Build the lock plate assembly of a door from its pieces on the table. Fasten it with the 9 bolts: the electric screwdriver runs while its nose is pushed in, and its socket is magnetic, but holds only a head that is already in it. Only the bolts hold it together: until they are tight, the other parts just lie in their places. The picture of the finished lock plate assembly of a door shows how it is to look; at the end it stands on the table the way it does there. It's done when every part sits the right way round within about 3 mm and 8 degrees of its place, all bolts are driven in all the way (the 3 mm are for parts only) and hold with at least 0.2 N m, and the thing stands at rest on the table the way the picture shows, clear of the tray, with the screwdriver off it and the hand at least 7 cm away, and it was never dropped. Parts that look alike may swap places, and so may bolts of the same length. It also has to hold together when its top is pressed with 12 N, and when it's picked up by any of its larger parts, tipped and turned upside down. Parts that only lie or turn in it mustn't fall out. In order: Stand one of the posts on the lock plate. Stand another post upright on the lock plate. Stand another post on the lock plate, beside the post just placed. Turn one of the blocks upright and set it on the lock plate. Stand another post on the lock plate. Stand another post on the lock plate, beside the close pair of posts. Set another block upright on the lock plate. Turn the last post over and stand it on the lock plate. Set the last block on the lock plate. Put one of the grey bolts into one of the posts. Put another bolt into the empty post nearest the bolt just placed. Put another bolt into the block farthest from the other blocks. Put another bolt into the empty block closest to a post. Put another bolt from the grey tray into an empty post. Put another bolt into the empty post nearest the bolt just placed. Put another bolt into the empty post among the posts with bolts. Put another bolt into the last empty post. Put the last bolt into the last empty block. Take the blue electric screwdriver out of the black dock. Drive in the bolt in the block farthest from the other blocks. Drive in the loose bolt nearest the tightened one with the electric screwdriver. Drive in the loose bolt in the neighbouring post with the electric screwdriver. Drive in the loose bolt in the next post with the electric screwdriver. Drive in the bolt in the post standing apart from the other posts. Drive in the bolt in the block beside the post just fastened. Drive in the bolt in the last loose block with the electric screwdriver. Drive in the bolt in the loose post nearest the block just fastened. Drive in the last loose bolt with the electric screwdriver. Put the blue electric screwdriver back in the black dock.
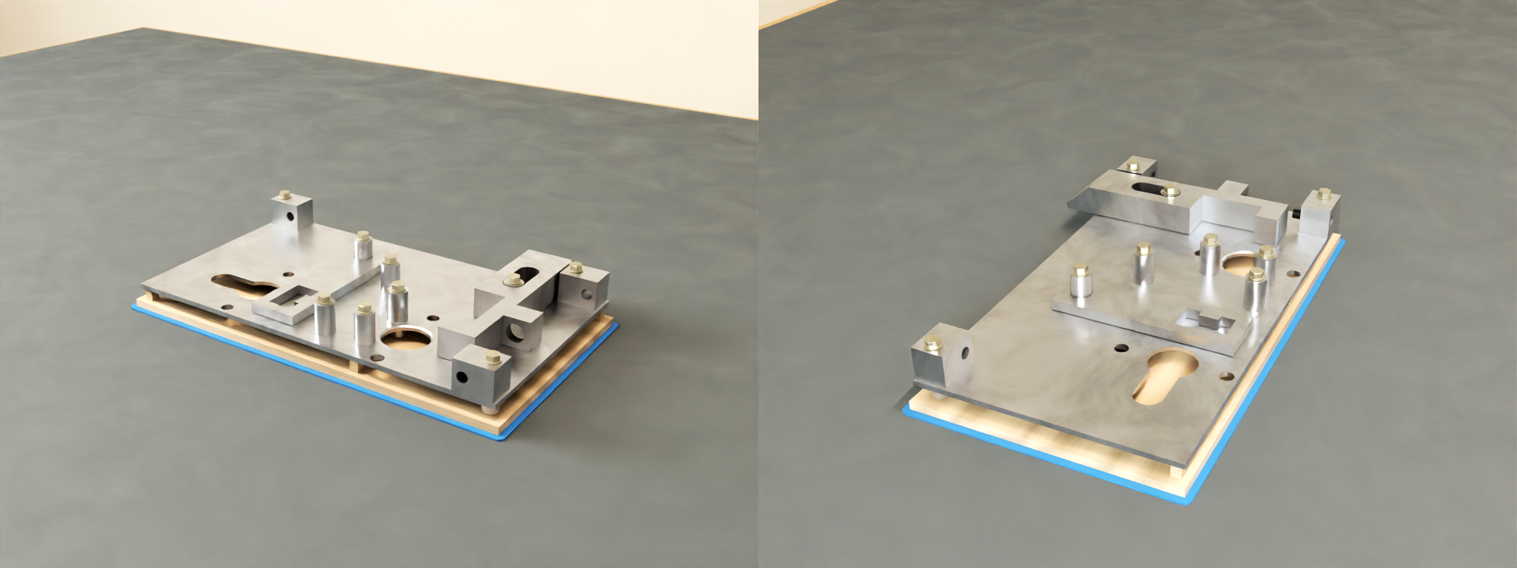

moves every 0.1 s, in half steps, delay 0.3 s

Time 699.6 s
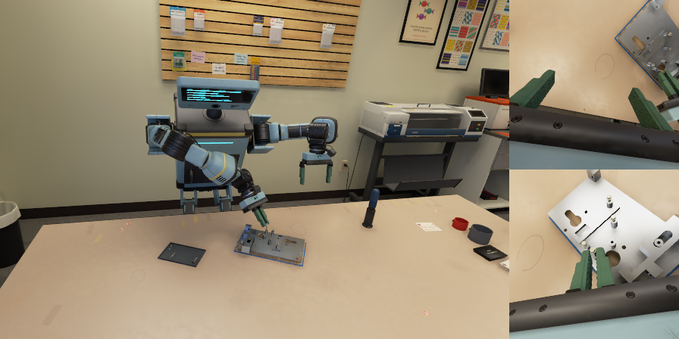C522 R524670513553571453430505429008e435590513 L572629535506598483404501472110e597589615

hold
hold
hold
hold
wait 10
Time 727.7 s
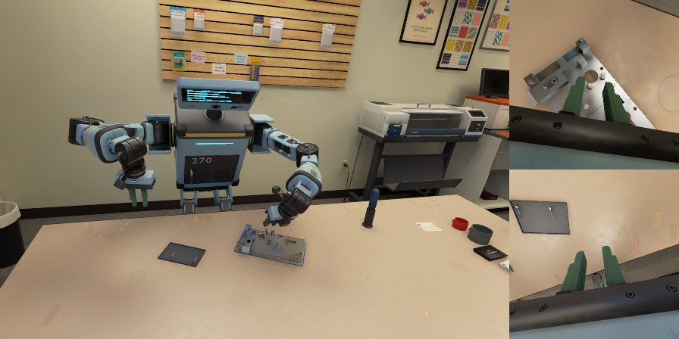C522 R411637478500598521400501497025e348584517 L526660504462579549587512548035e563605550

R570584487528520496500 L557438538490448485539
R554590490522516496500 L559452538493444481500
R541588491516512496500 L558454536495444481500
R526584495509508496500e542550493 L559460538497446482500
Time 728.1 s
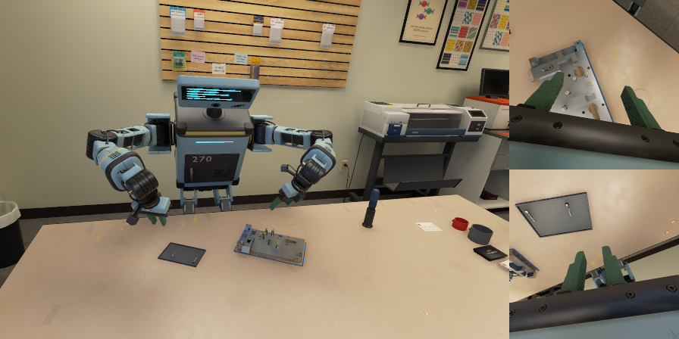C522 R428652475507588547401500515025e369592505 L536644512457585530569509572093e580592567

R516574496 L562464539497446482500
R507556497 L562468541499446479500
R503536497500500500500 L560472541503446480500
R501518497 L559478542506446481500e513492563
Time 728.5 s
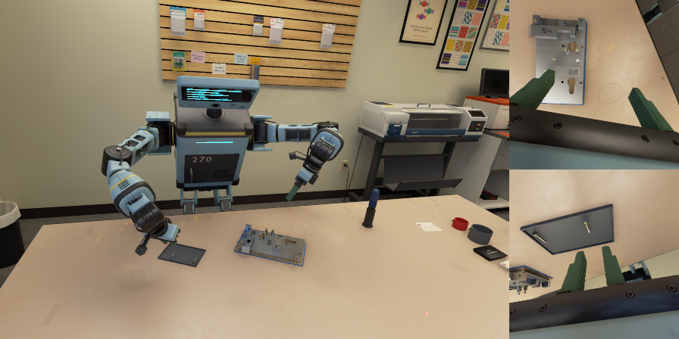C522 R436671474513582556403500523025e382606502 L549634520462592508534506594110e591587587

R501506497 L556482541506448481500
L551488539505454485500
L545498534507464489500e507520536
L531508525504478492500
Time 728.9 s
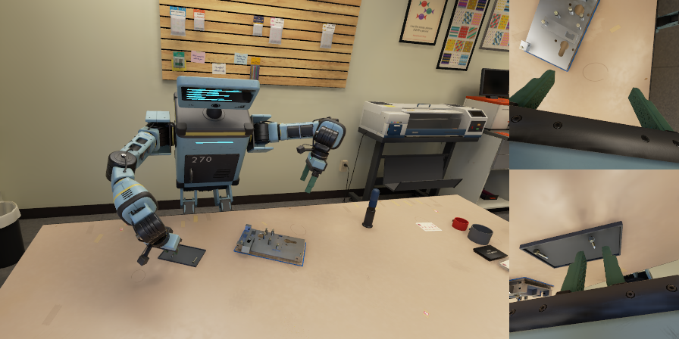C522 R437678473513582556403500523025e386611502 L562629529475597497495502600110e595585603

L516512515
L507506506502498499500
L501506502502500499500
L500502500
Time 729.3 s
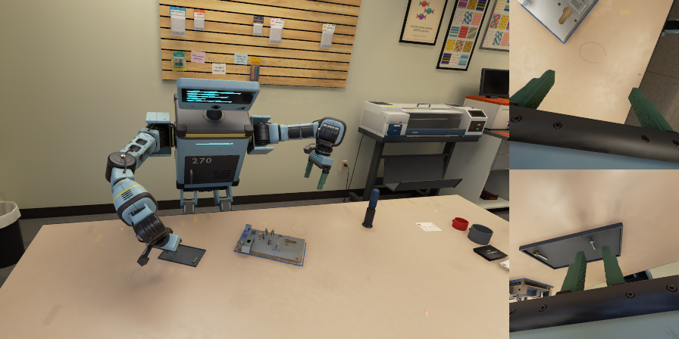C522 R437678473513582556403500523025e386612502 L570629536484598494472501596110e597589612

hold
hold
hold
hold
hold
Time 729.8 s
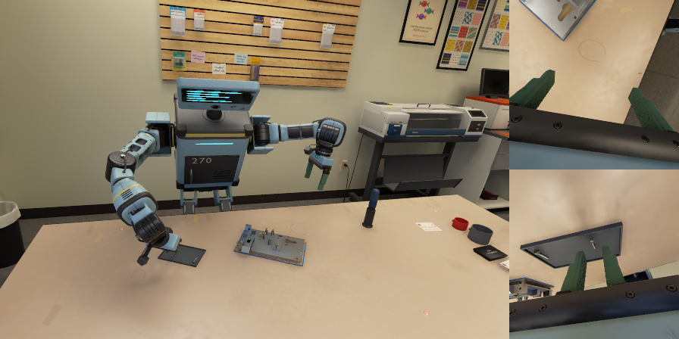C522 R437678473513582556403500523025e385611502 L571629536484599495472500596110e597589613

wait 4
R500500500500500500490
R500504500500502500500
R498510501500504500500e501498502
R497512499
R499512498
R499516503
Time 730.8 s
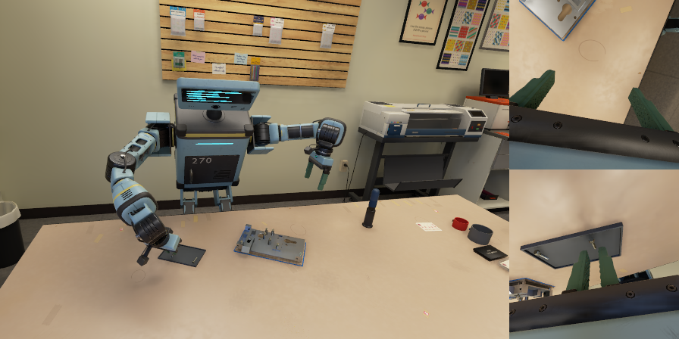C522 R437678473514582556403500524015e385612502 L571629536484599495472500596110e597589613

R500510500
R500508500
R502506499
R500504500
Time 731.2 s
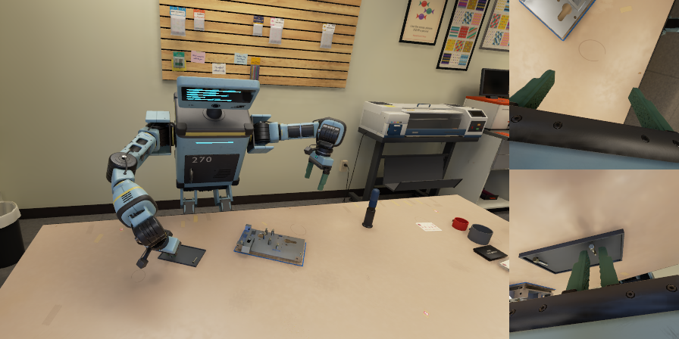C522 R437681473514582556403500524015e386612502 L571630536484599495472500596110e597588613

R498504501
R498504501
R500504500
hold
